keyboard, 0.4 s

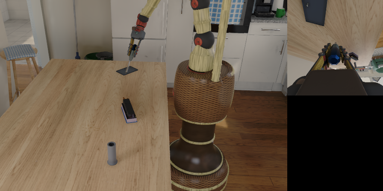R -73 763 1961, -28 82 -51, 89 1 -46, 29. Base. Camera 944, 1 49 87, 100 -1 0

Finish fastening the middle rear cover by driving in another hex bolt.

> a12 r19 s88 i7 q2 l4 x14
